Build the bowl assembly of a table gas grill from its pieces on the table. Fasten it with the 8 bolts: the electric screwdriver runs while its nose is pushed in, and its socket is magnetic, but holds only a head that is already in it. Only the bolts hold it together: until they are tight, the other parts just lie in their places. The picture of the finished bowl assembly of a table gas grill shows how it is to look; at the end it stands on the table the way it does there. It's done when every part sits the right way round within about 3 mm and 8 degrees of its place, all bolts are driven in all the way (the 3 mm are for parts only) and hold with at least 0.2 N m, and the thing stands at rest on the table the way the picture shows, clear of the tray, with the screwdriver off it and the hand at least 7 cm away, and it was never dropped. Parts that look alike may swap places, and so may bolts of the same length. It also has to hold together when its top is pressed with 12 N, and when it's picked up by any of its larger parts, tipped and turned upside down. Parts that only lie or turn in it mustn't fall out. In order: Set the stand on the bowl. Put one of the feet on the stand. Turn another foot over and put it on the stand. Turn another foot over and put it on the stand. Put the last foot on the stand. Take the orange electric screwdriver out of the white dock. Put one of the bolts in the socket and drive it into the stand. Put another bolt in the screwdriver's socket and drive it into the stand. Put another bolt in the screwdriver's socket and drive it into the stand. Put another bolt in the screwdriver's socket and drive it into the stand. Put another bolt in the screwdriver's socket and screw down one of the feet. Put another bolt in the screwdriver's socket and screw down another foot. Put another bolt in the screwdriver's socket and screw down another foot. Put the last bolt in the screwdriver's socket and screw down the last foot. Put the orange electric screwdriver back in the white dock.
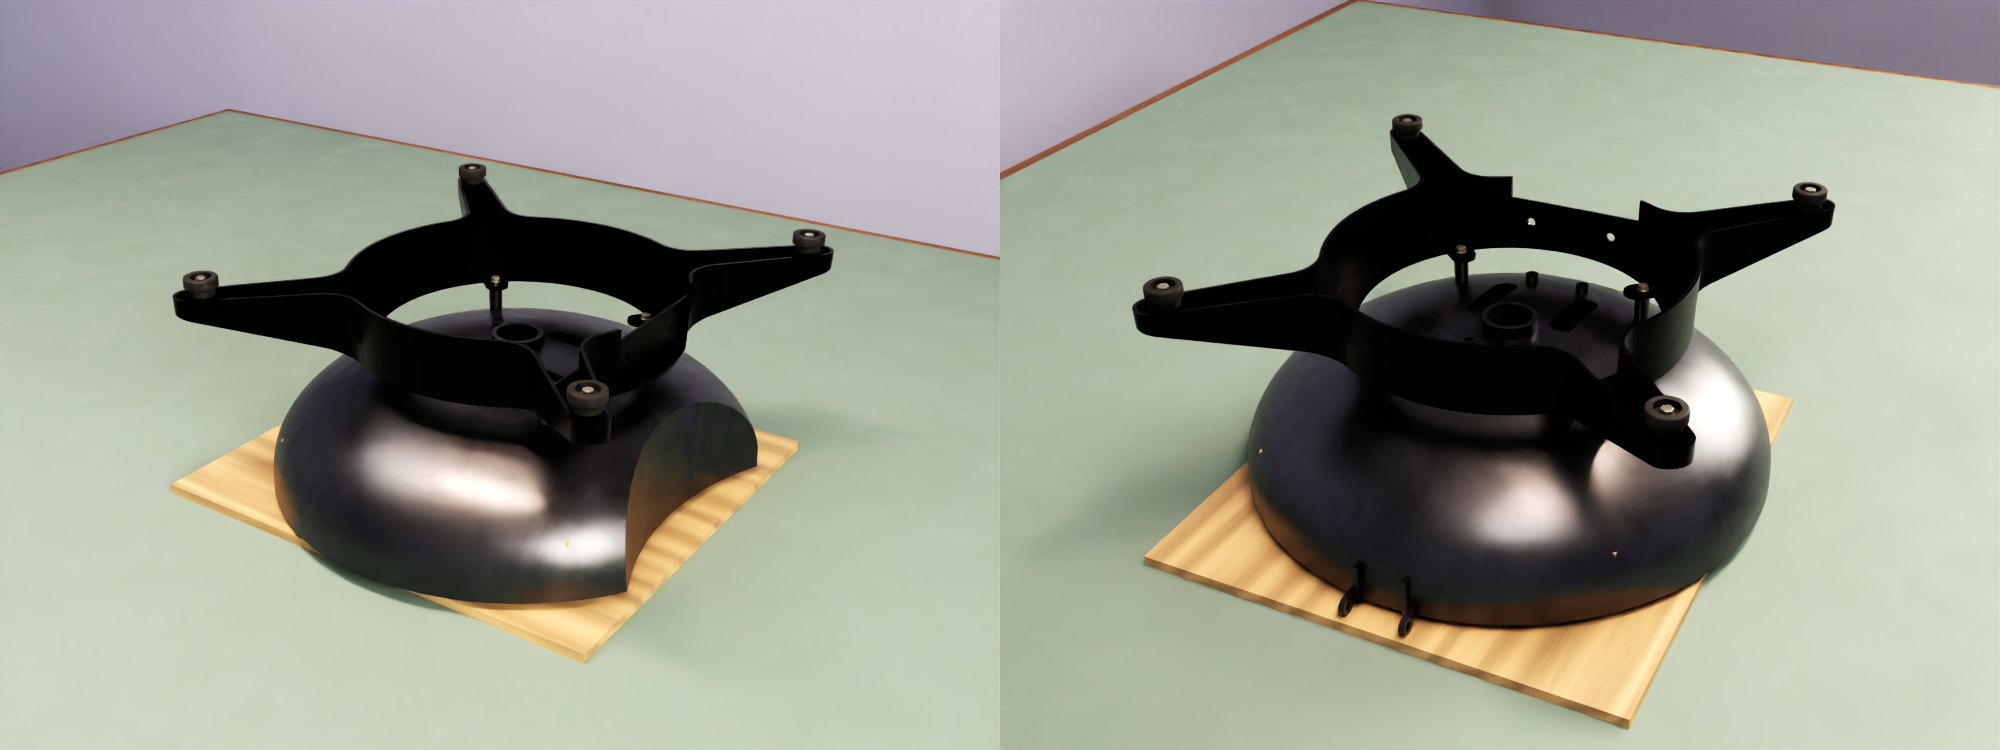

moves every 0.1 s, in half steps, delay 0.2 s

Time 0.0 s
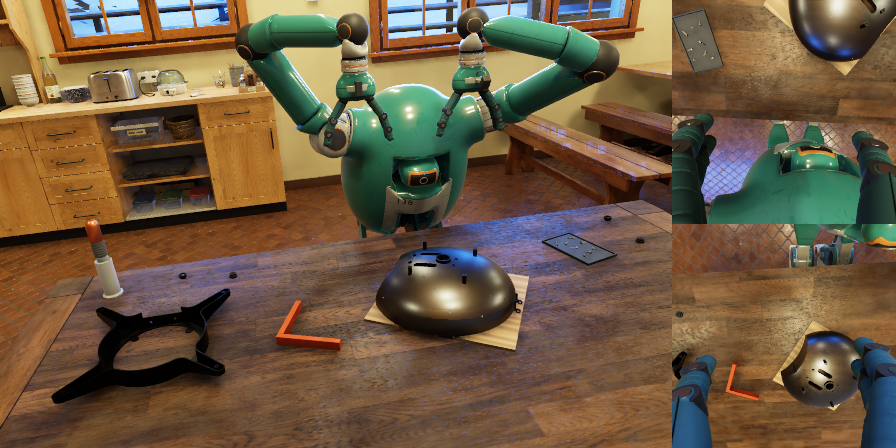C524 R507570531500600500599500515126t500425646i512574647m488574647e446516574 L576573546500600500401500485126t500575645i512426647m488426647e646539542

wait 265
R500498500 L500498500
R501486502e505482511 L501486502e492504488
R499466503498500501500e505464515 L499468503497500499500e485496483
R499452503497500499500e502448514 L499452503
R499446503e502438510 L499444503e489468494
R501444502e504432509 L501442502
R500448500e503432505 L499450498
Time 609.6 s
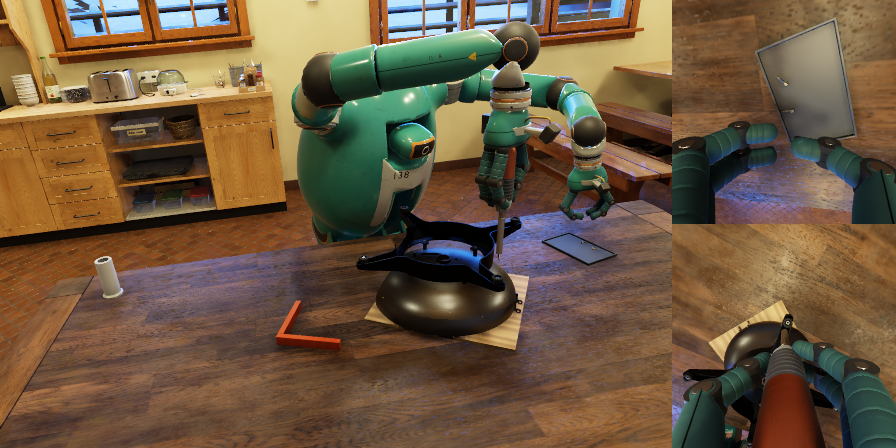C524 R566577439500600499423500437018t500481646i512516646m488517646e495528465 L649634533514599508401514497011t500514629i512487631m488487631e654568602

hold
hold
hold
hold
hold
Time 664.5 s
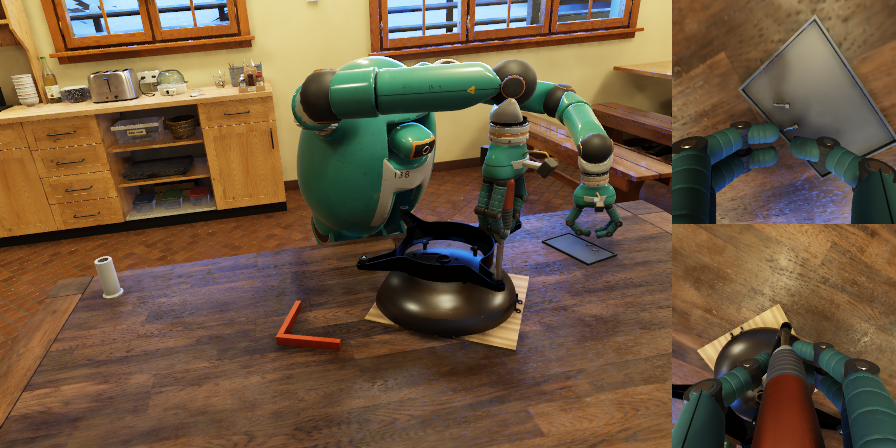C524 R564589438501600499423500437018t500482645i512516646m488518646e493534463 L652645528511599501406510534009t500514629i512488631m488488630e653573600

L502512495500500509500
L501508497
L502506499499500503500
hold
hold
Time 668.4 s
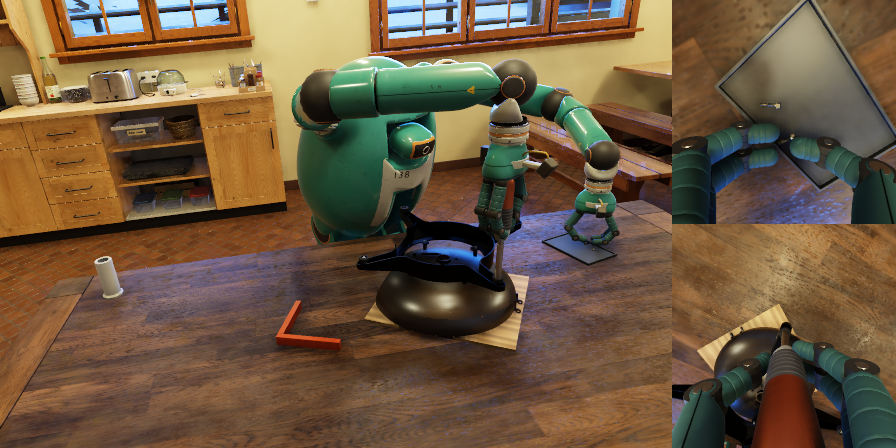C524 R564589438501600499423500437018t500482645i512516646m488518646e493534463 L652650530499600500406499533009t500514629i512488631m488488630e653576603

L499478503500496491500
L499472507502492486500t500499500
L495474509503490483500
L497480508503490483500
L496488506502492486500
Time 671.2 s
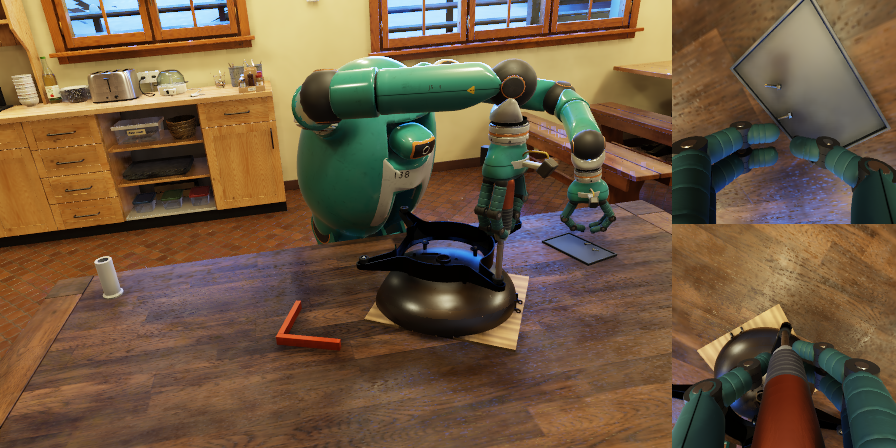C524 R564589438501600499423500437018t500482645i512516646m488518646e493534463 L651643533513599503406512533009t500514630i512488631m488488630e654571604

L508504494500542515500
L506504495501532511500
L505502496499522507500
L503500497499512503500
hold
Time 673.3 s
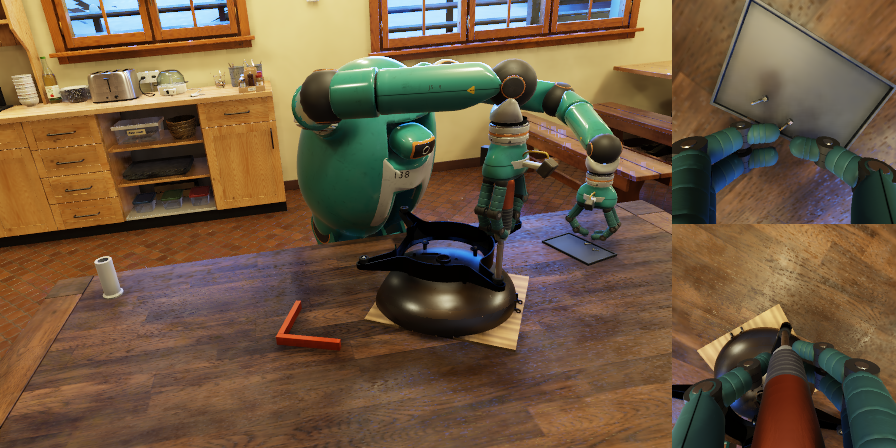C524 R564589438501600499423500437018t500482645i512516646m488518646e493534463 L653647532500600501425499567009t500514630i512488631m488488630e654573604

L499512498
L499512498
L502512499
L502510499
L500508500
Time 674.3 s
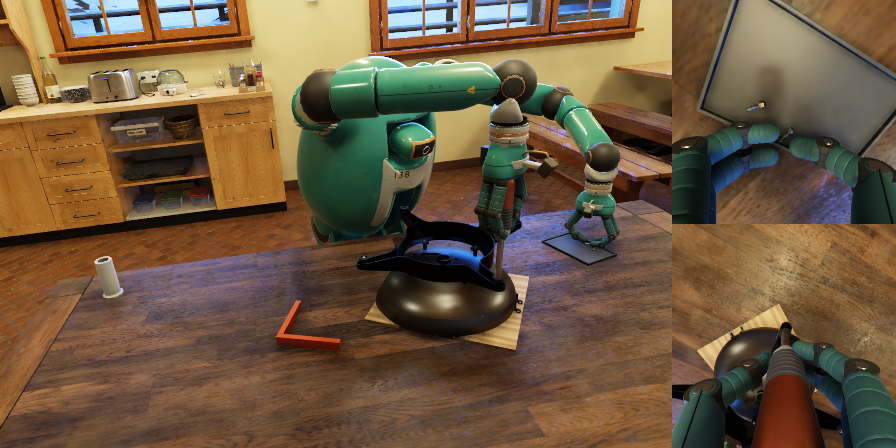C524 R564589438501600499423500437018t500482645i512516646m488518646e493534463 L653652531500600501425500567008t500513630i512488631m488488630e653575604

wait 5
Lt500500499
Lt500497498i500502499m500502499
Lt500496497i500503498m500503498
L500504500t500495498i500504498m500504498
Lt500498500i500502500m500502500
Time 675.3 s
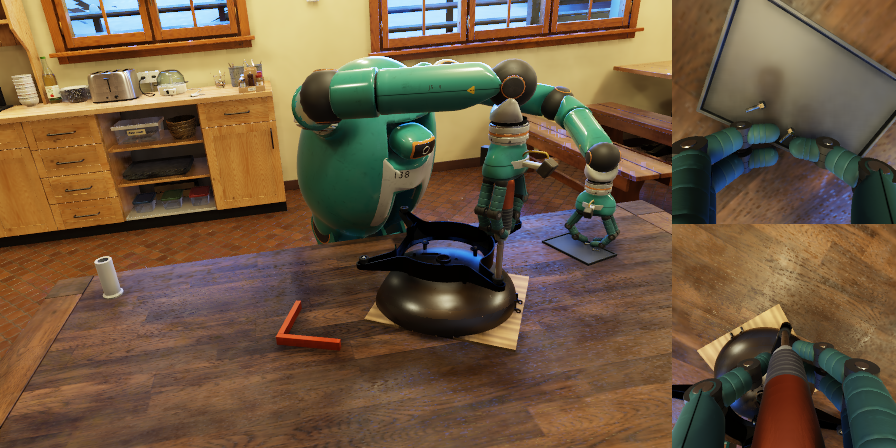C524 R564589438501600499423500437018t500482645i512516646m488518646e493534463 L653652531500600501425499567008t500513629i512488630m488488630e653575604

L502504499t500498500i500502500m500502500
Lt500498500i500502500m500502500
L500504500t500497499i500503499m500503499
L500500500
hold
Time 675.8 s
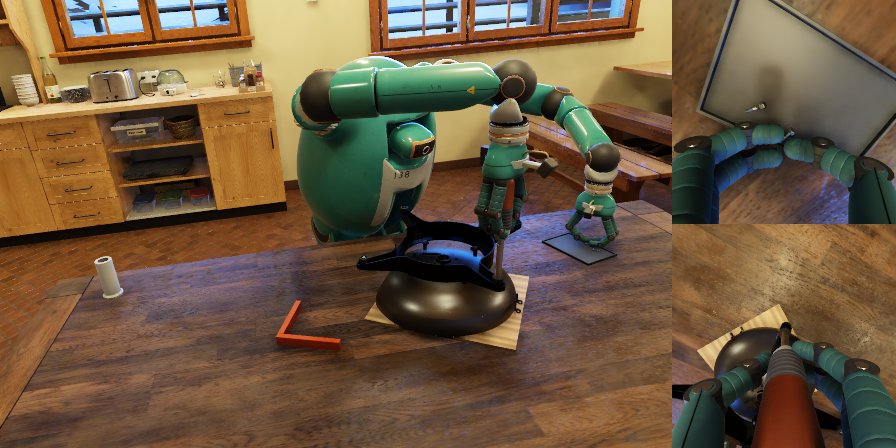C524 R564589438501600499423500437018t500482645i512516646m488518646e493534463 L653652531500600500425500567000t500509628i512492629m488492629e653575603

L502502499t500497499i500502500m500503499
hold
hold
Lm500504499
Li500501500
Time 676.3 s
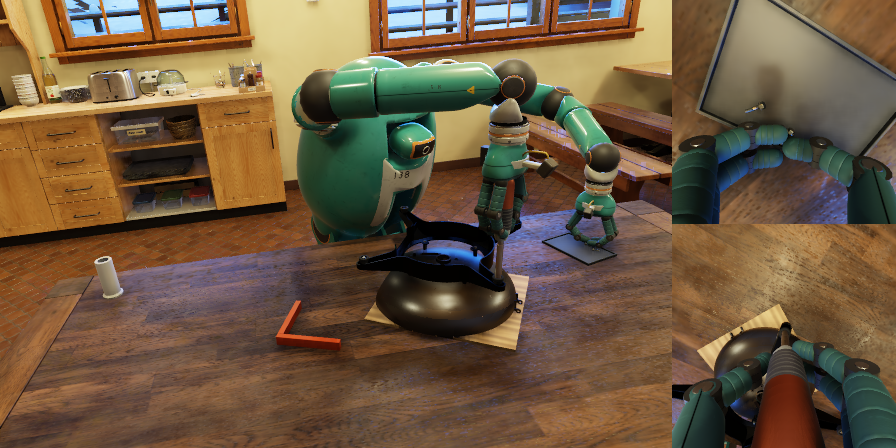C524 R564589438501600499423500437018t500482645i512516646m488518646e493534463 L652652531500600501425499567000t500508628i512495629m488492629e653575603

hold
hold
Lt500496498
hold
hold
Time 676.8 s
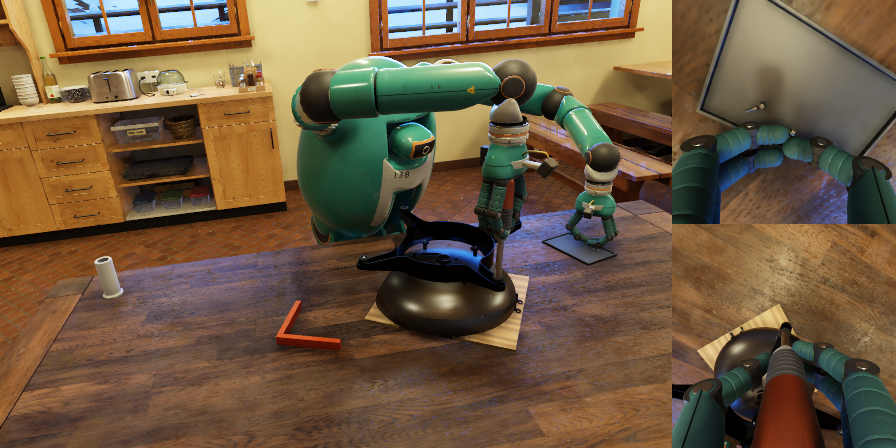C524 R564589438501600499423500437018t500482645i512516646m488518646e493534463 L653652531500600501425500567000t500508628i512495629m488492630e653575603

hold
Li500501499
hold
hold
hold
hold
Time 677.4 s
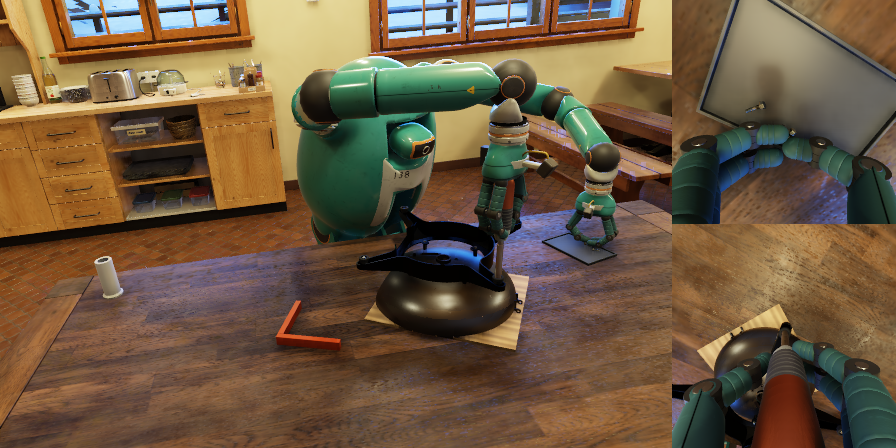C524 R564589438501600499423500437018t500482645i512516646m488518646e493534463 L653652531500600501425500567000t500508628i512495629m488492630e653575603

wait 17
Li500501500
hold
hold
Lm500504498
Lt500498499i500499500m500503499
hold
hold
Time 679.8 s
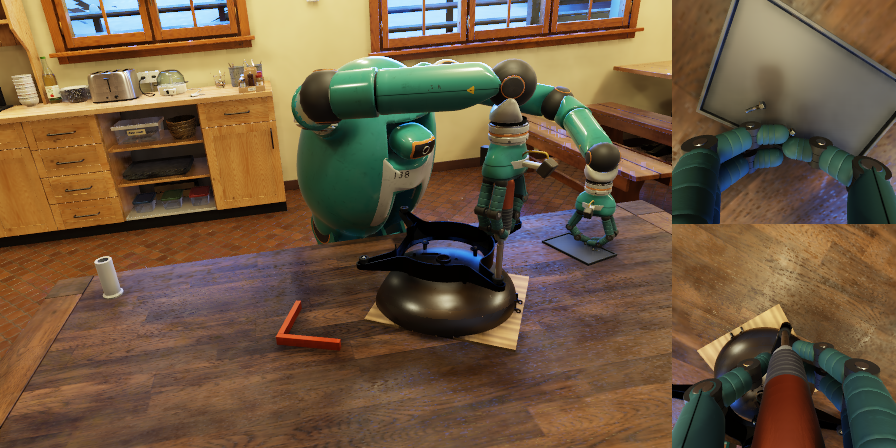C524 R564589438501600499423500437018t500482645i512516646m488518646e493534463 L653652531500600501425500567000t500508628i512496629m488492630e653575603

Lt500497499i500501500
hold
Lt500496498i500502499m500504498
hold
hold
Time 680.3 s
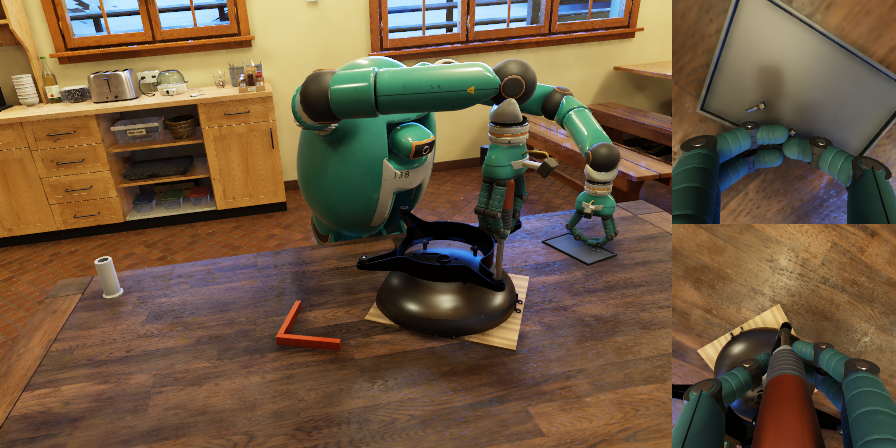C524 R564589438501600499423500437018t500482645i512516646m488518646e493534463 L653652531500600501425500567000t500508629i512495629m488492630e653575603

hold
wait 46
L500502500
L499498498
L499496498
Lm500505498
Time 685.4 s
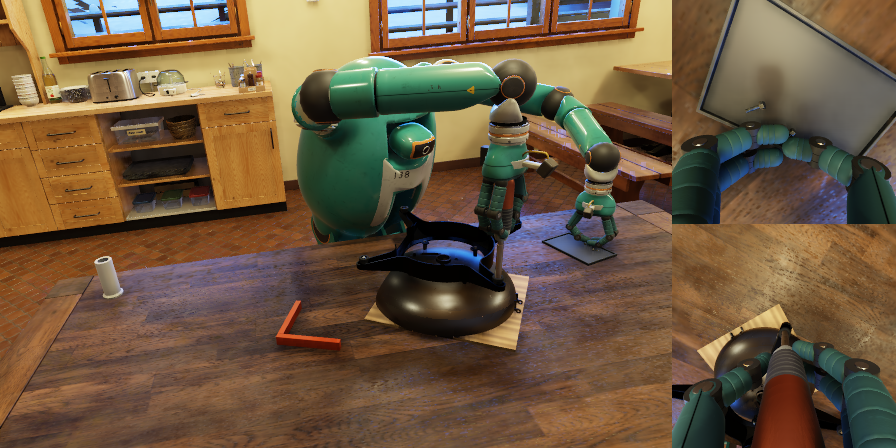C524 R564589438501600499423500437018t500482645i512516646m488518646e493534463 L652652531500600501425500567000t500507629i512495629m488492630e653575603

L497496497
L497494497
Lt500496498i500502499m500506497
L496496495t500497498m500505497
Lt500498499i500501500
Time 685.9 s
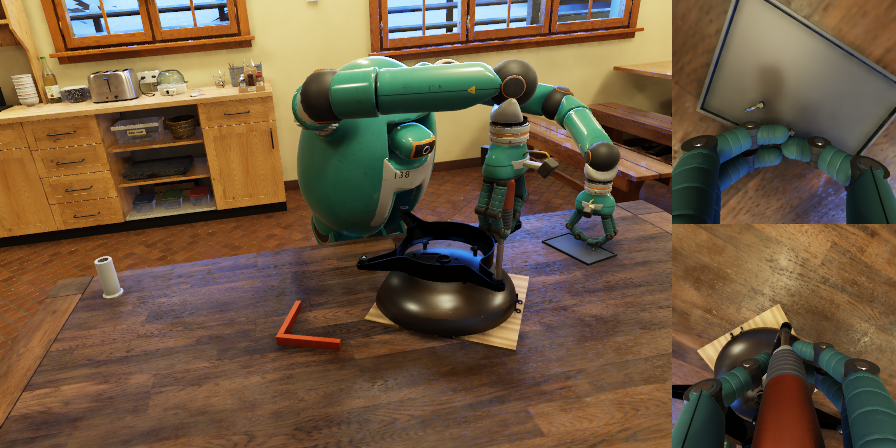C524 R564589438501600499423500437018t500482645i512516646m488518646e493534463 L652652532500600501425499567000t500506629i512496629m488491632e653575604

Lm500505497
L498496496
hold
Rt500521491 L497502497
hold
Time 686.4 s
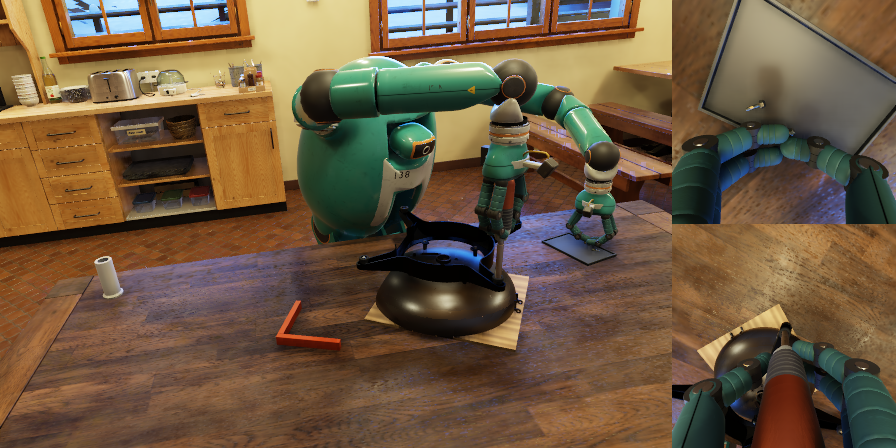C524 R564589438501600499423500437018t500482645i512516646m488518646e493534463 L652651531500600501425500567000t500506628i512496630m488492631e653575603

R500514500
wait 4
R499512498
Ri500486494
hold
L502500499
hold
hold
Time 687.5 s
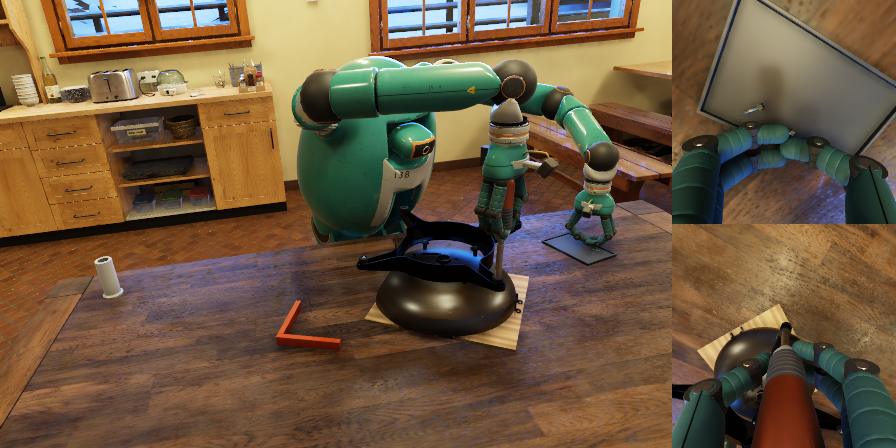C524 R564589437501600499423500437018t500482646i512516646m488518646e493534463 L652651531500600501425499567000t500506628i512496630m488495629e653575603

hold
hold
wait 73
R500508500 L500498500
R500494500 L500488500
R501474502502500499500 L499474498498500501500
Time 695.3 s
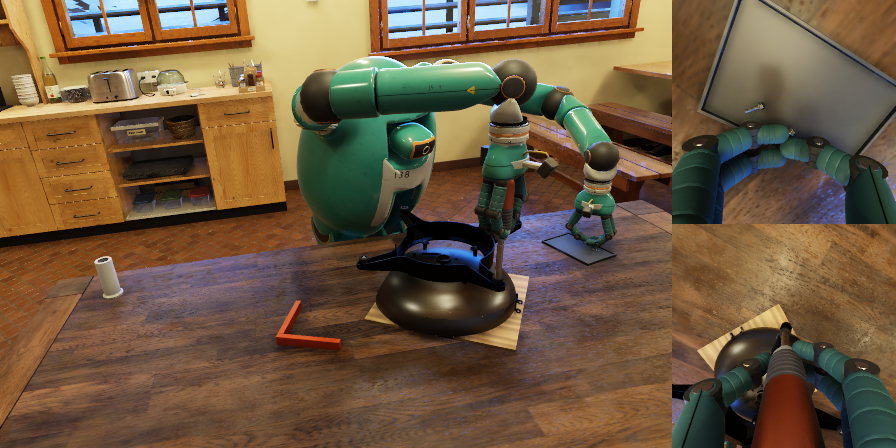C524 R564589437501600499423500437018t500482646i512516646m488518646e493534463 L652651531500600501425499567000t500506628i512496630m488495629e653575603

R503458516505498496500 L495458498497496503500
R507444534508496490500t500521491 L488446497494492507500
R513466551512494483500m500481493 L475450498492488512500
R518488562515492480500t500520491i500486495 L466460498490482518500
R520502563517492479500 L463468495488480521500
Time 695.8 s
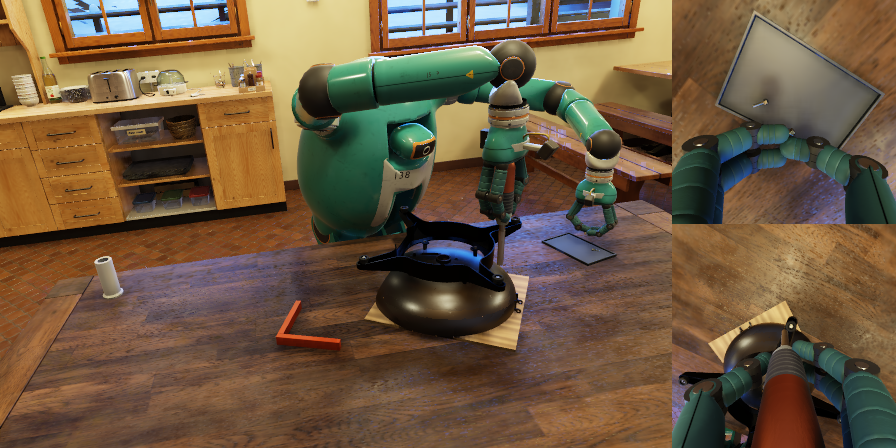C524 R565581441504600502424505436018t500482646i512516646m488518646e492532463 L650643530497600498424499565000t500506628i512496630m488495629e654571605

R520504563519492478500i500487495 L462472493486478522500
R518506562517492479500m500482493e474510496 L459474492489478523500
R518506562517492479500t500519492i500488495 L459474492489478523500
R519506564517494479500 L457476493489480525500
R519506566516494477500t500518492m500483493 L460474494489480525500
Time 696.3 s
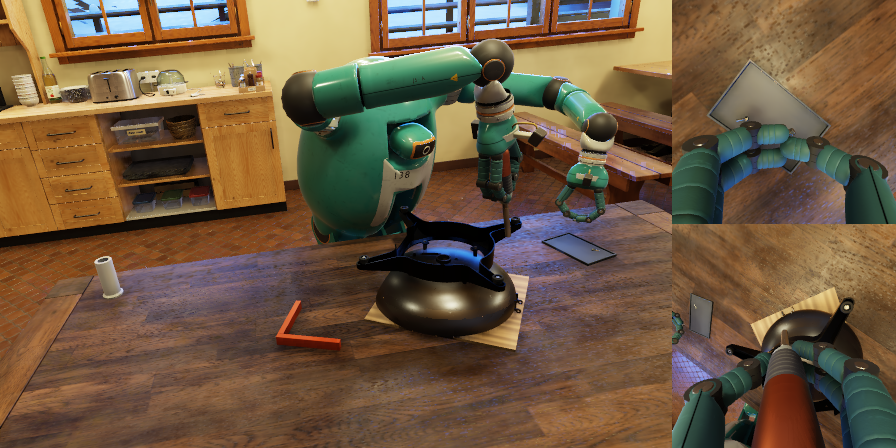C524 R570581458523596517432528433018t500481646i512516646m488518646e484534462 L640633529481597485414491550000t500506628i512496630m488495629e655569612

R521508565516492477500 L460476494490480527500
R522510567516492477500 L459474492492480526500
R520514568516492477500 L459472492493480528500
R518516567515494475500 L457472493493480528500
R518516569515494475500 L457474493493482528500
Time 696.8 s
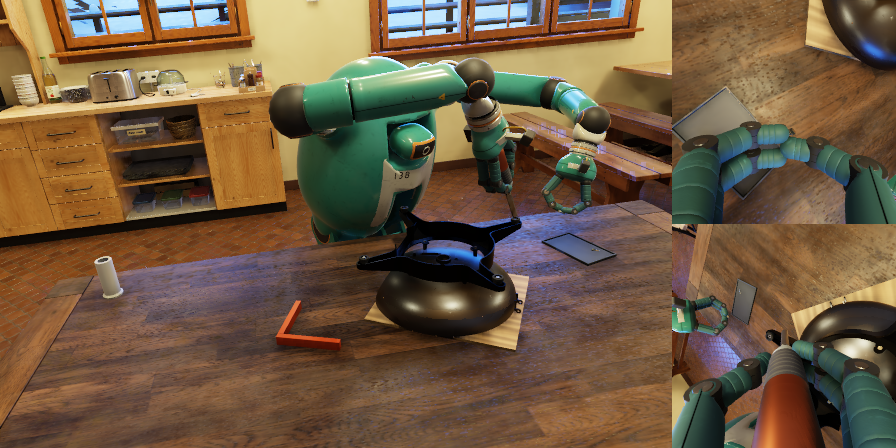C524 R577582477540586533444551434018t500481646i512516646m488518646e479540461 L628626527464589471410474534000t500506628i512496630m488495629e655570618

R520516568513494476500e493524499 L459474492494482529500
R527522567512494479500 L459478492496482528500
R531530563511496482500 L460484490496484526500
R534538550508498488500 L461500487498490519500
R534534535 L468506484497496512500
